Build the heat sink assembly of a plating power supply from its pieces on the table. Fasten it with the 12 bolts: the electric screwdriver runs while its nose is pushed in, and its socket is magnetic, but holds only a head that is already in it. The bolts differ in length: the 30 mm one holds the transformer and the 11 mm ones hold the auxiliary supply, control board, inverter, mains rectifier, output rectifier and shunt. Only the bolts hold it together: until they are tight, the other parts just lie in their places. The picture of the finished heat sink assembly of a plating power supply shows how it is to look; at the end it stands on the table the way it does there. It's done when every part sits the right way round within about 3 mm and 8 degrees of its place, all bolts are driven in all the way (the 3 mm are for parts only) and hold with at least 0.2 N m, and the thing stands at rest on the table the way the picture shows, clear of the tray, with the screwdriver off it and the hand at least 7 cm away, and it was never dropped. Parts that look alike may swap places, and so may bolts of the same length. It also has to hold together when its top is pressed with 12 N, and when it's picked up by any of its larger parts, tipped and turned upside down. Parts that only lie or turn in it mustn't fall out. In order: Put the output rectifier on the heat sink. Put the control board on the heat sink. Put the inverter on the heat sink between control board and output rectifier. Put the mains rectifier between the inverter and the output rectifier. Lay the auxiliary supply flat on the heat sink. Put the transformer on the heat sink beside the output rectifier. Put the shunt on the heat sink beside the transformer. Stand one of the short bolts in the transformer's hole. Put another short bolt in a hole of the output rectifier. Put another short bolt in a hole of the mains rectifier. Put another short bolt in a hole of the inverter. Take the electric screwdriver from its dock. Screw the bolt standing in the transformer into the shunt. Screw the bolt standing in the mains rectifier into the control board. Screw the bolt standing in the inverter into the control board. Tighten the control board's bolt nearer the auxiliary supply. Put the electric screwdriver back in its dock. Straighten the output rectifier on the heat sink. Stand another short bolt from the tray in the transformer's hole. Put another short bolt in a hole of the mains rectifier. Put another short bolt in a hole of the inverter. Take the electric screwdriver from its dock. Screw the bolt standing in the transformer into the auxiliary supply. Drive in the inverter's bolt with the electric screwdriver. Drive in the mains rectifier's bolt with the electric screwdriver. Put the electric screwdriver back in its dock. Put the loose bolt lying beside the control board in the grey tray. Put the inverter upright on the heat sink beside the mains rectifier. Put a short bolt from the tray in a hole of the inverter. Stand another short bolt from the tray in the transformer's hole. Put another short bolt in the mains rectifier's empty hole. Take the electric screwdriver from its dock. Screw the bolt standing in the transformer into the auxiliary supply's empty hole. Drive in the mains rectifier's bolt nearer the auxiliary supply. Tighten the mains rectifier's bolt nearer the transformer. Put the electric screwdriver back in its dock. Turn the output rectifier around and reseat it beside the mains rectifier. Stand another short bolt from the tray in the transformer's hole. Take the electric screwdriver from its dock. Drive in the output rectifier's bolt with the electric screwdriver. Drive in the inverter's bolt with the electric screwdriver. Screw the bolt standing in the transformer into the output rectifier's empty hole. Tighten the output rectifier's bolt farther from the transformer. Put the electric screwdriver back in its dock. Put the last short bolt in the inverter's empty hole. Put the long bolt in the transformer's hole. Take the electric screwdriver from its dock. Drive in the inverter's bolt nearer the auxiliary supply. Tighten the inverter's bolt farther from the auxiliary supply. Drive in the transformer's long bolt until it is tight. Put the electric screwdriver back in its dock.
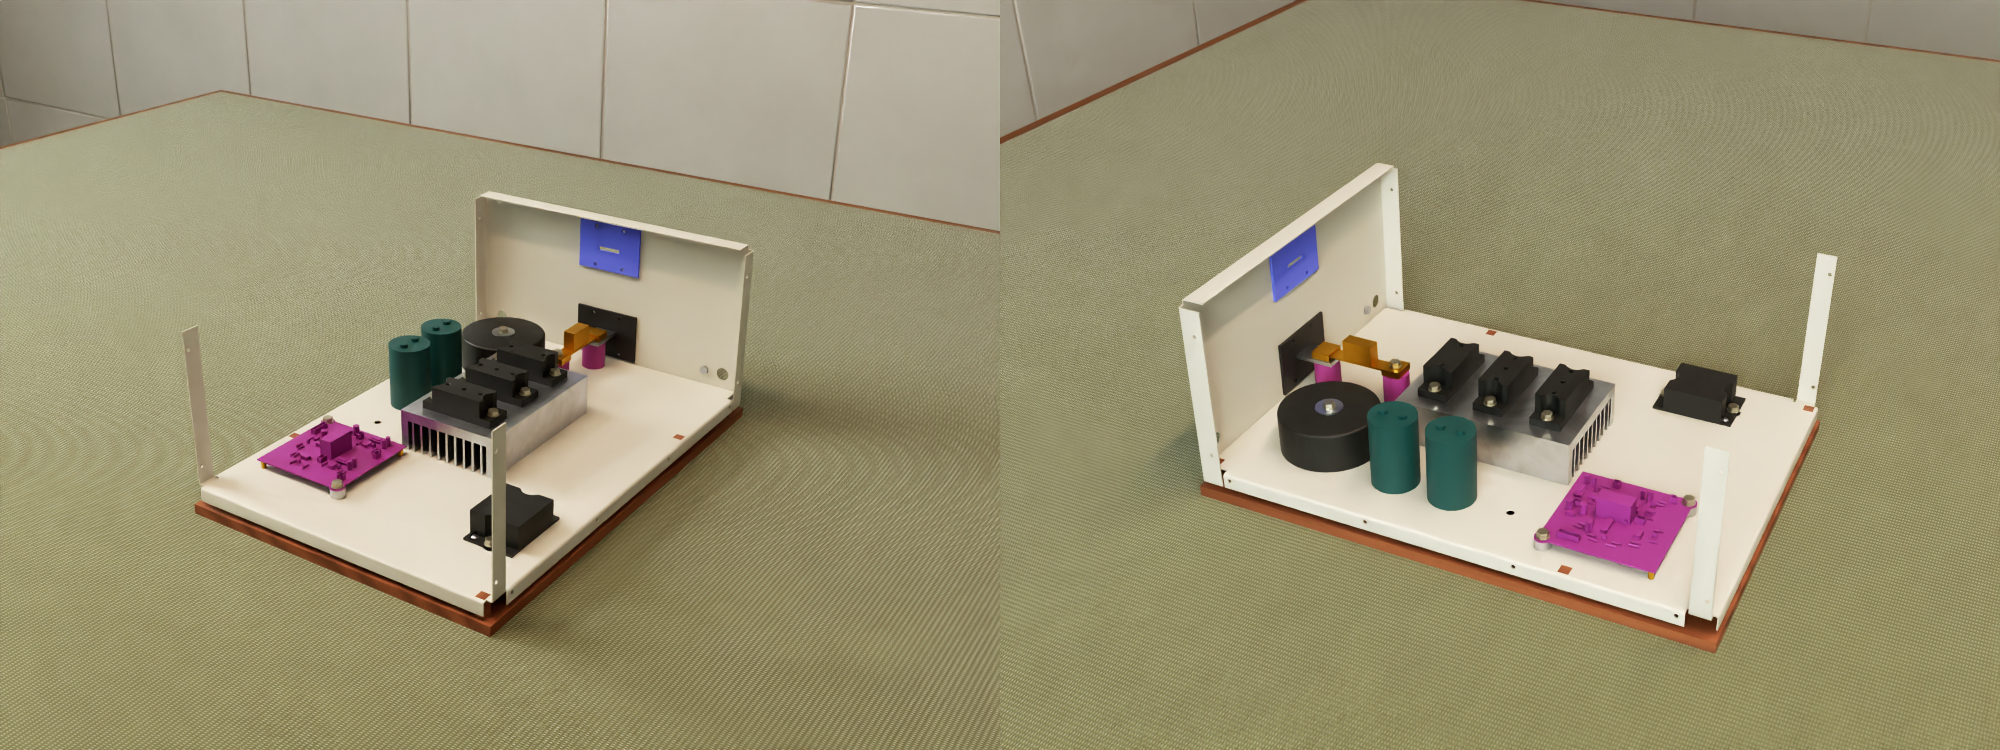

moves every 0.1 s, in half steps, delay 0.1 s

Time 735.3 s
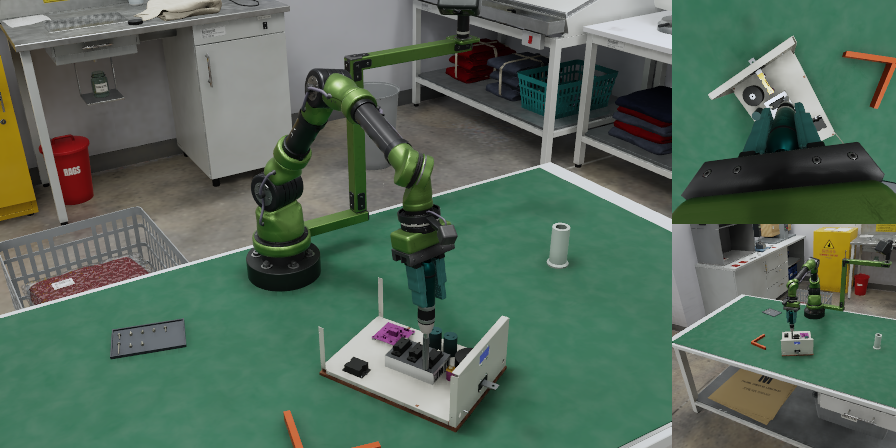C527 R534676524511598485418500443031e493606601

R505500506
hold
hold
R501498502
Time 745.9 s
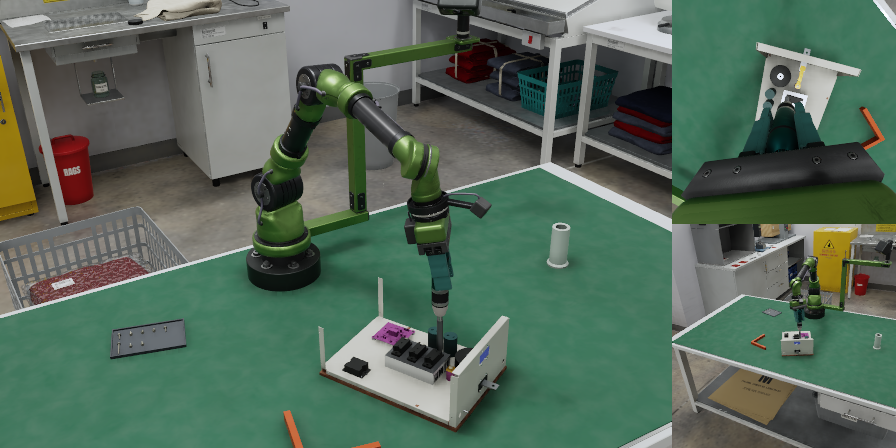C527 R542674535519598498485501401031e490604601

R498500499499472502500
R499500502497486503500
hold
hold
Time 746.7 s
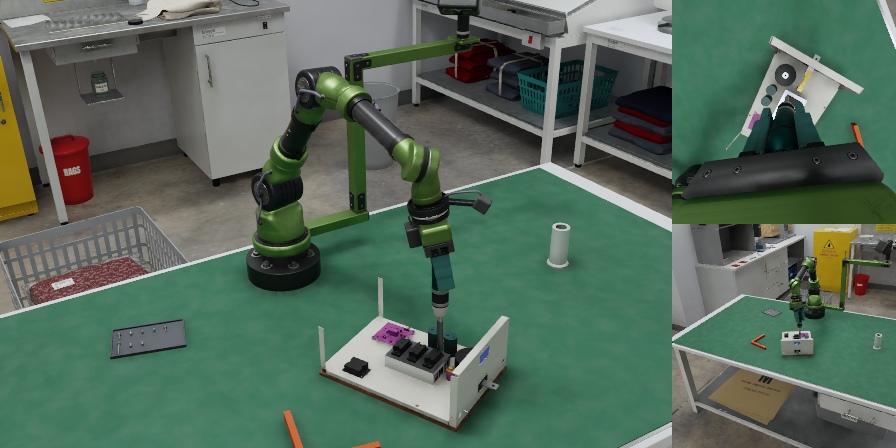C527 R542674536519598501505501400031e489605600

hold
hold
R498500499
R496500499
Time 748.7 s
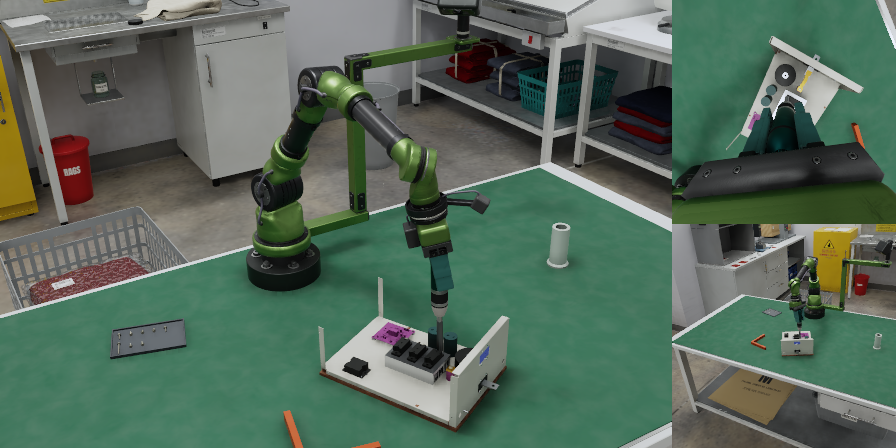C527 R541674536520598501504500400031e490605601

R494476498
R496476501
R501478502500504500500
R499484502500510500500
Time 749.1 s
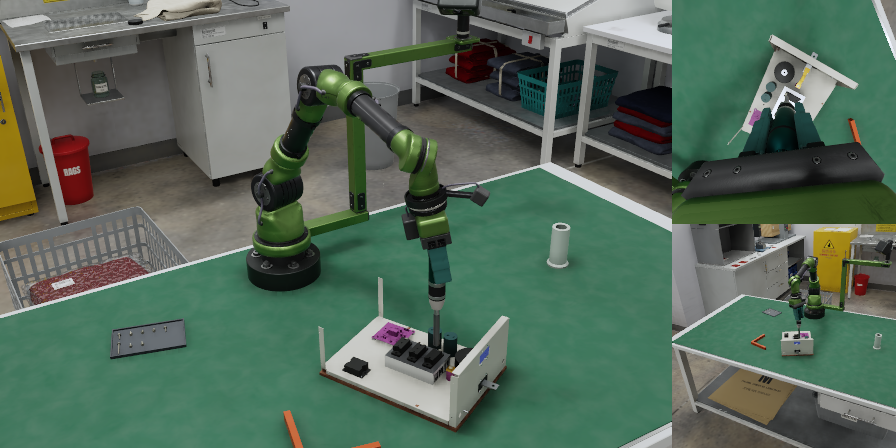C527 R540670536518598501504500400031e490604601

R496486499500518500500
R498486501499522502500
R498486499501522502500
R500488500501522502500
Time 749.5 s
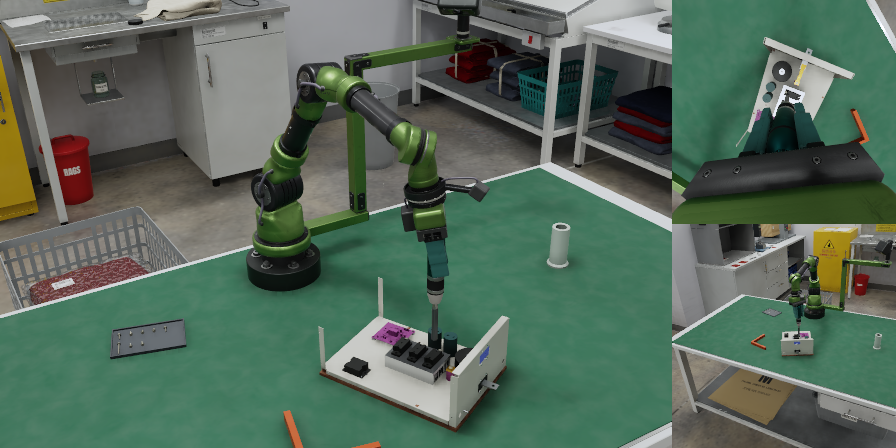C527 R540667536517598498491500400031e490604603

R499492502499516502500
R498494499500510500500
hold
R498500499500502500500
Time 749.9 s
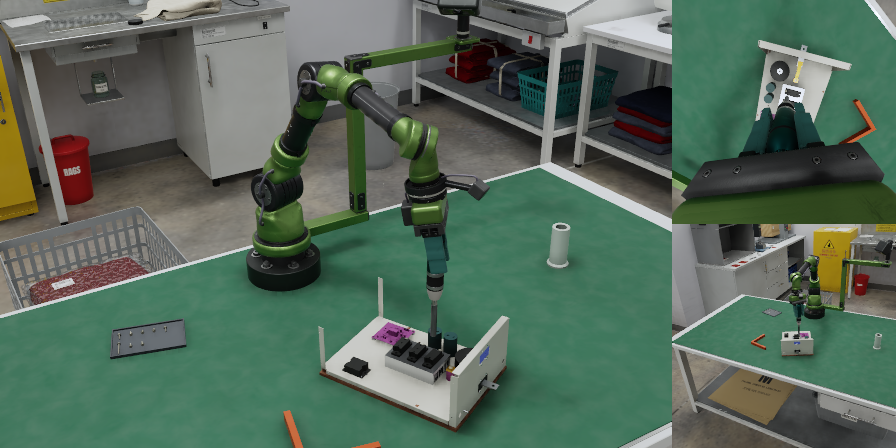C527 R539666536516599497480500402031e490603604

R501500502
hold
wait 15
R500498500500502500500
R500498500500504500500
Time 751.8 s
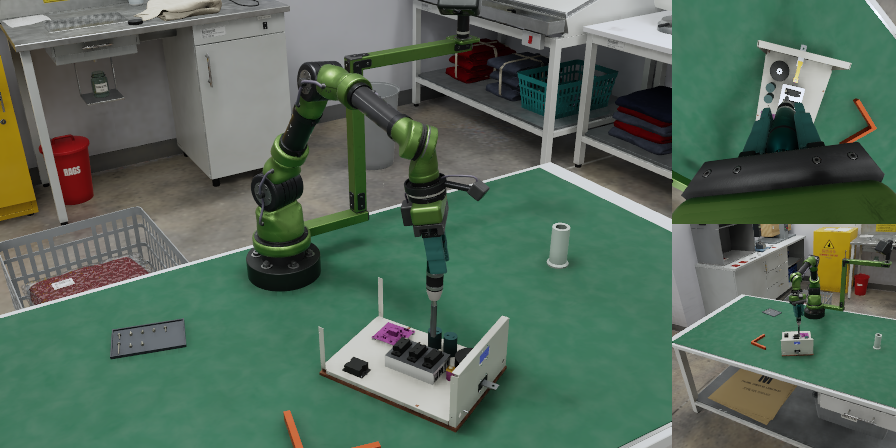C527 R540666536516599497480500402031e490603604

R500498500500506500500
R500498500500512500500
R502498501500516500500
R502498501500520500500
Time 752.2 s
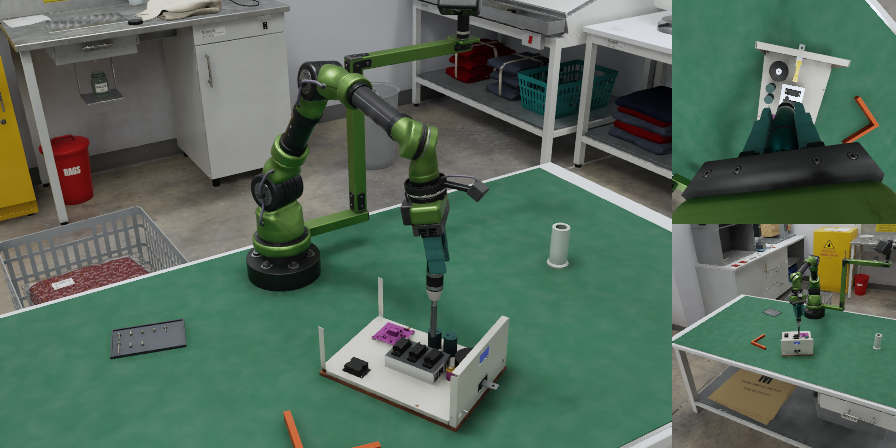C527 R540666536516599496475500403031e490603604

R502498501500522500500
R499498498501520498500
R498498499501514498500
R501498502498510499500
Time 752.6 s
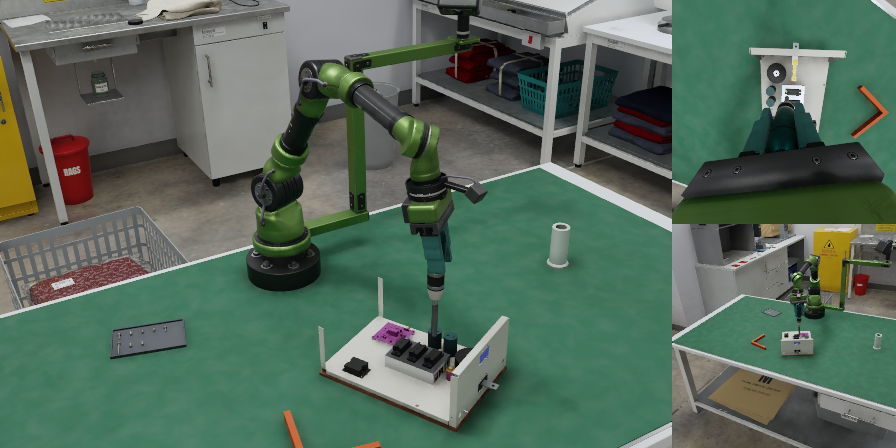C527 R540666536516599494460501408031e490603606

hold
R500498500500502500500
hold
hold
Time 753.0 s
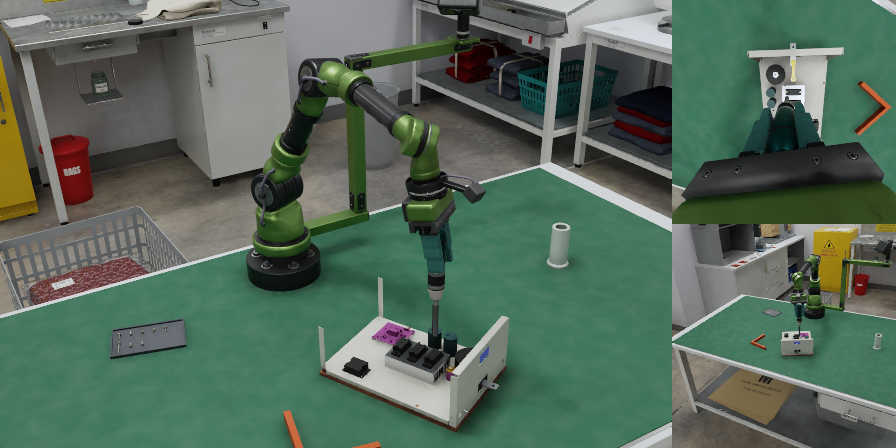C527 R540666536516598492456500410031e490602606

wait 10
R502502501
R504508499
R507516498
R509524497
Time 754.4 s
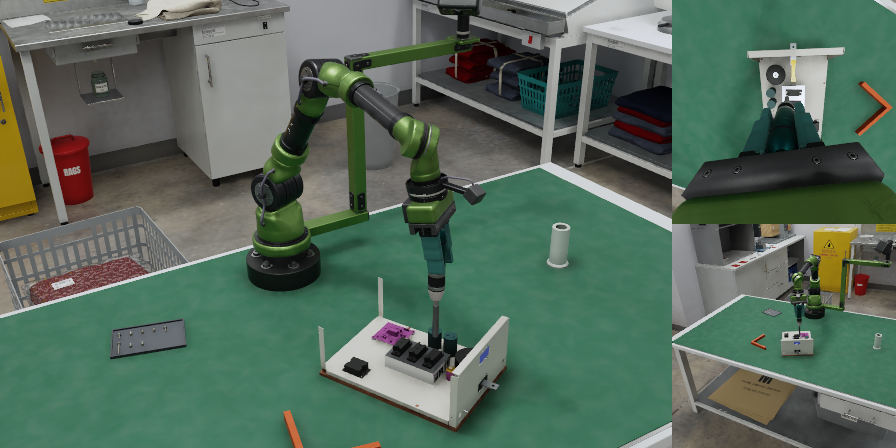C527 R540667536516598493456500410031e491603606

R509524497
R509518497
R505508497
hold
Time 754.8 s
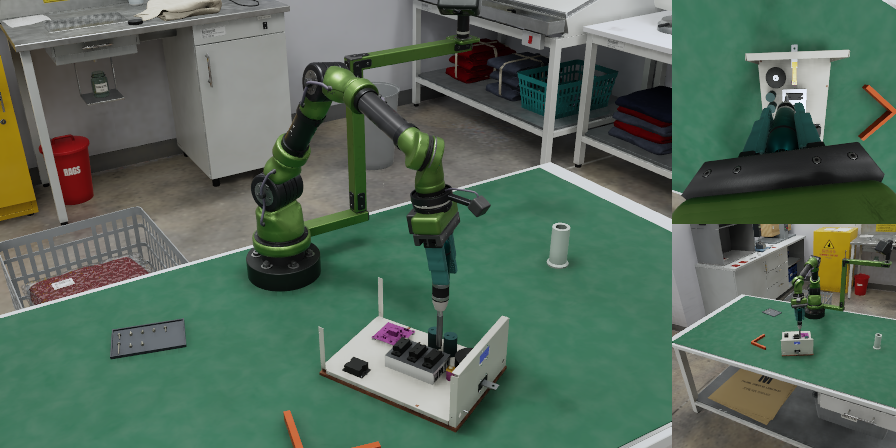C527 R542672535516598493456500410031e493604605

hold
hold
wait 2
R500502500
R500504500
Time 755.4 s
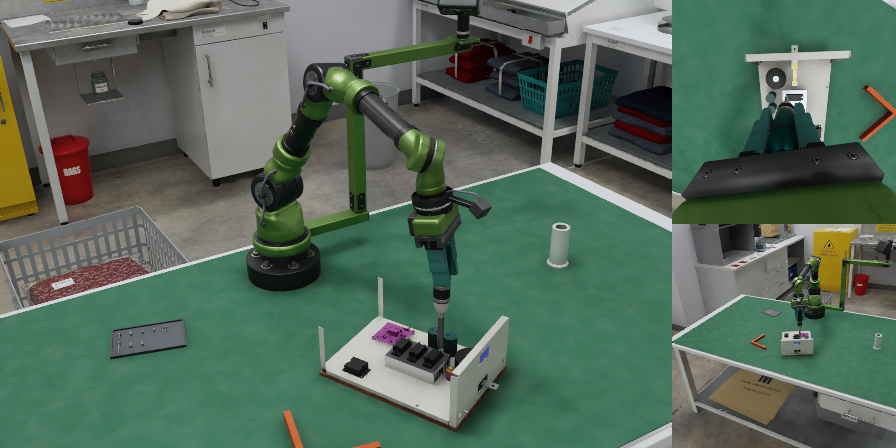C527 R543672535516598493456500410031e493604605

R500506500
R500504500
R500504500
R500504500
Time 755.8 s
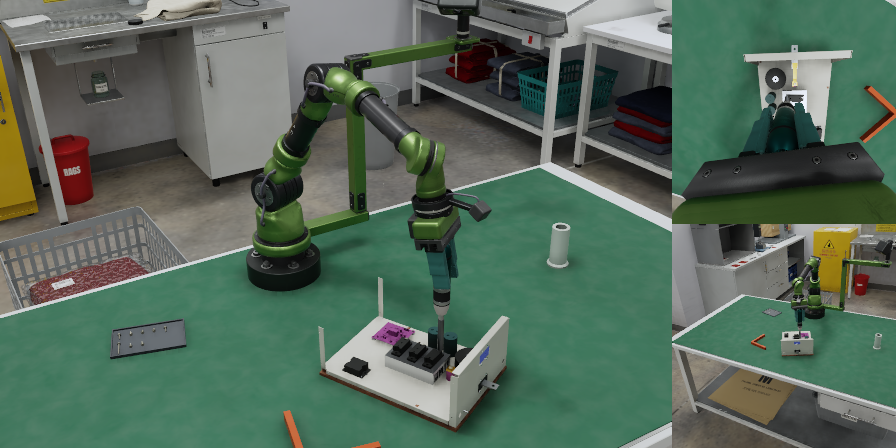C527 R543674535516598493456500410031e493604604

hold
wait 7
R499504502
R499506502
R499508502
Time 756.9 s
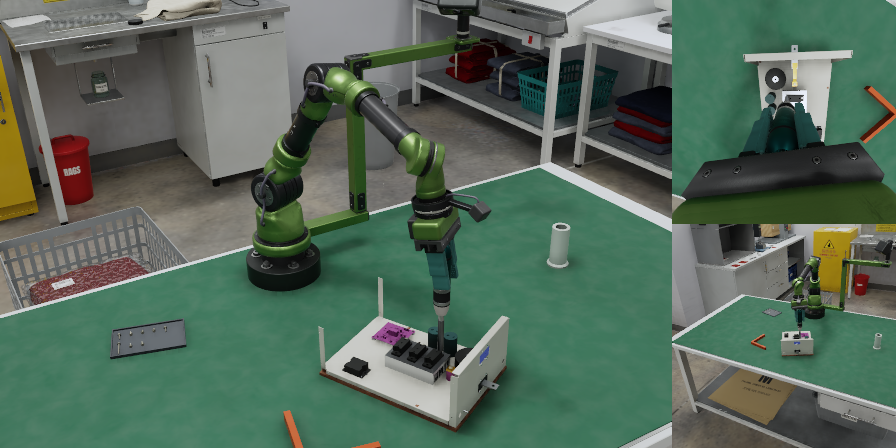C527 R543674535516598492456500410031e493604605

hold
hold
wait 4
R500502500
hold
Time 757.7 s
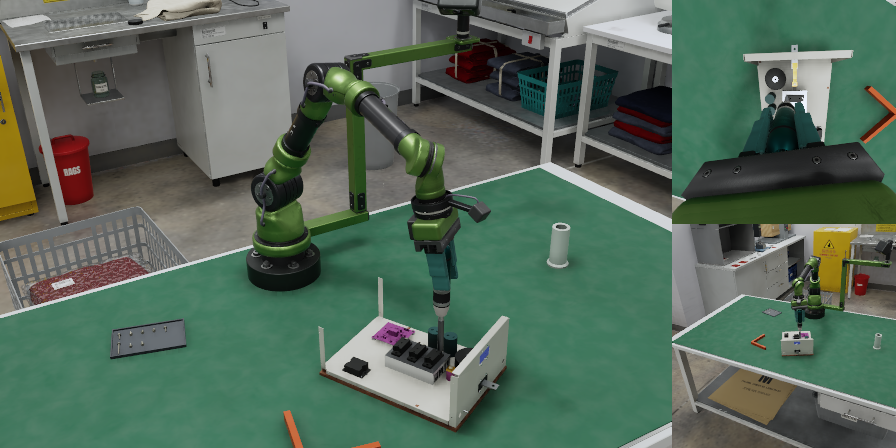C527 R542674535516598492456500410031e493604605

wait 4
R499504502
R499504504
R499502504
R497500503
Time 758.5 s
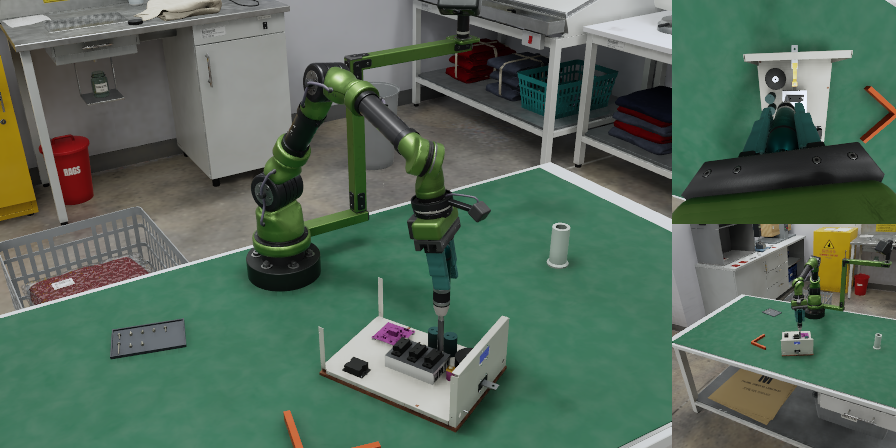C527 R542674535516598492456500410031e493604605

R498500499
R499500498
R501500496
R502500499
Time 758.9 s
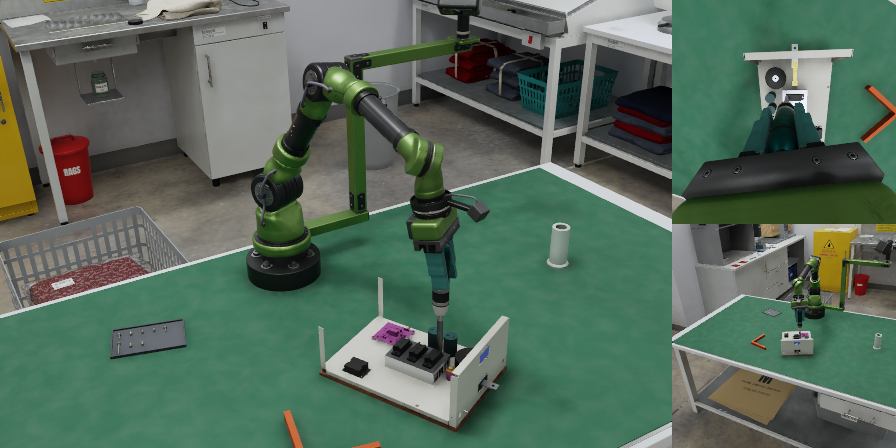C527 R542674535516598493456501410031e493604605

R504500499
R504502501
R503502503
R501500504
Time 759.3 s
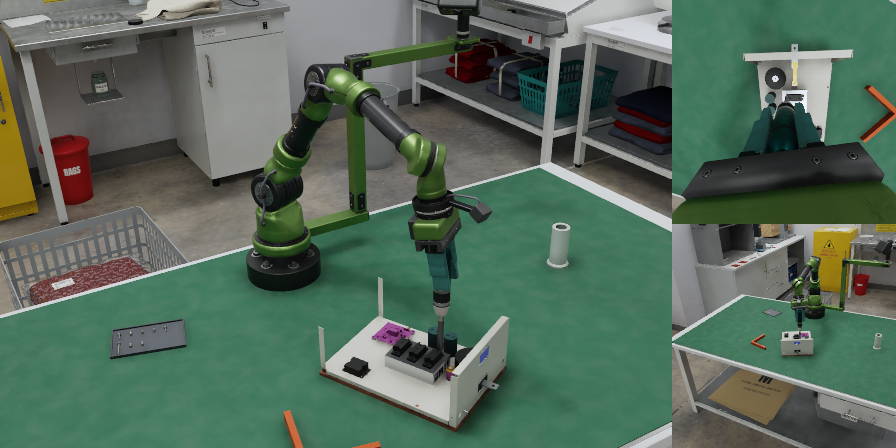C527 R543674535515599493456500410031e493605604

hold
R500500500
R500500500
hold
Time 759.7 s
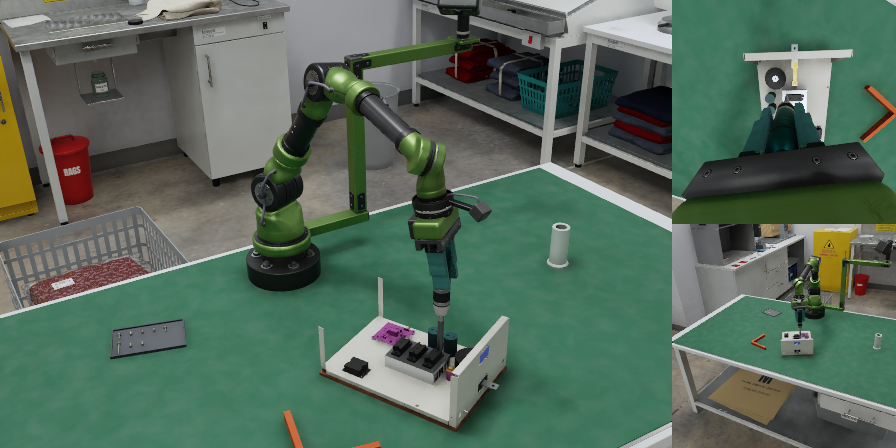C527 R543674535515598492456500410031e493604605

hold
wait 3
Re508502502
hold
R499504502
